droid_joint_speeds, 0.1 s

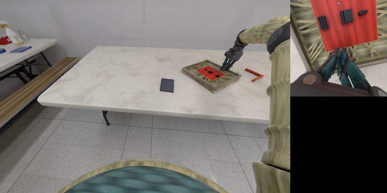R joints 119 19 -6 44 -1 -74 65, 960 -538 817, -1 5 -100, 99 10 0, 6. Torso joints 405. Base. Head 6 44. Camera 132 8 1257, 71 8 -70, 11 -99 0

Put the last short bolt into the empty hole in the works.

[0.01, -0.01, 0.00, 0.06, 0.00, 0.05, 0.01, 1.00, 0.000, 0.000, 0.000, 0.00, 0.00, 0.00]
